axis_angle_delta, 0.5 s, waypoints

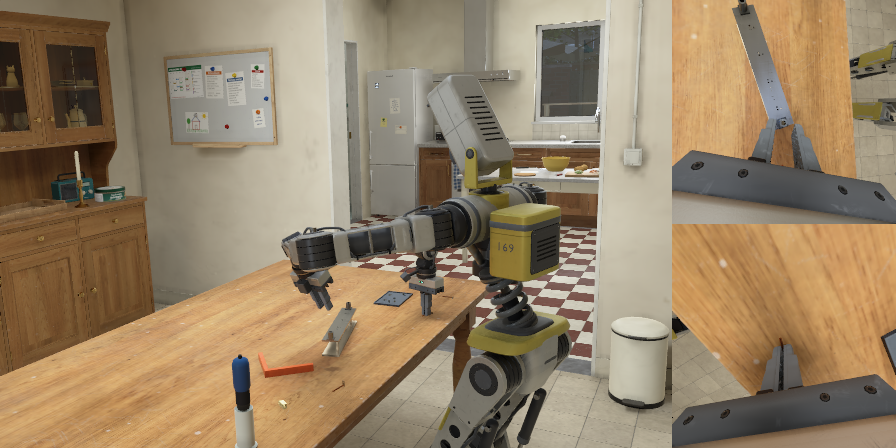R 395 -179 777, 1 0 -100, 100 -1 1, 2. L 400 266 913, -1 -44 -90, -100 -6 4, 23. Base. Camera -894 1416 1481, 72 -67 -19, -69 -73 -4

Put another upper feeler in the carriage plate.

right position: -0.8 3.5 4.0; rotation: 0.21 -0.17 0.96 24.2; gripper: 0.0
left position: -0.2 -3.9 1.0; rotation: -0.04 0.56 0.83 38.9
base: 0.0 0.0 0.0
